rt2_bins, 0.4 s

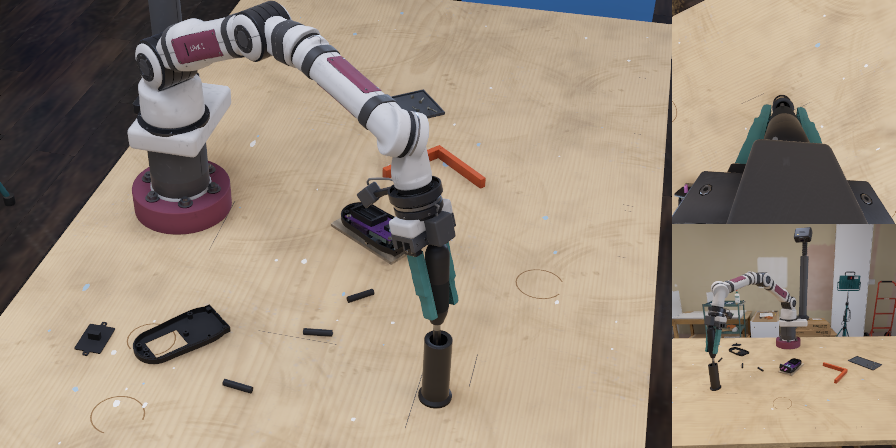R 515 -340 176, 27 -16 -95, -50 -87 0, 32. Camera 686 -1460 1160, -21 77 -60, 96 26 -1

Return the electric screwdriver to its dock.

0 130 126 108 131 133 128 183
